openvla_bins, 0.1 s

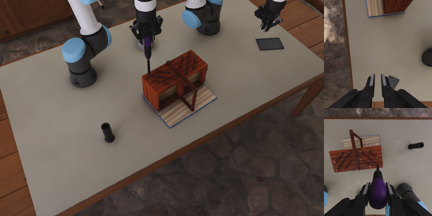R -59 -281 1048, -1 55 83, -87 41 -28, 34. L 478 -379 1205, 0 55 84, -49 -73 48, 14. Camera 1119, 0 -55 -83

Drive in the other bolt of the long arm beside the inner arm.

128 129 129 128 128 128 73 128 128 128 128 128 128 42
